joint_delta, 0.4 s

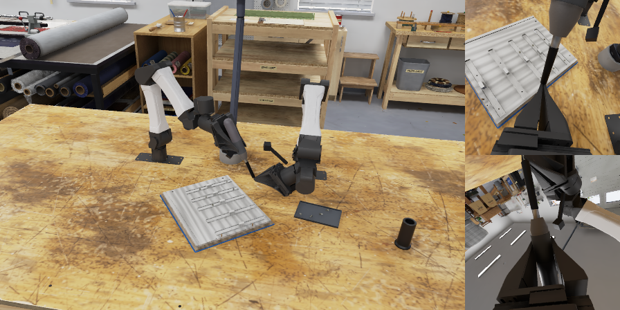R joints 63 -8 143 -51 106 13, 294 76 218, 68 73 10, -72 64 26, 31. L joints 1 8 121 62 41 76, 304 140 110, -13 -75 -65, -98 17 0, 2. Camera 1373 222 798, -86 -14 -49, -17 99 2

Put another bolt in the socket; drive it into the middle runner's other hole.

R499499500501498500496 L500502499502500498507
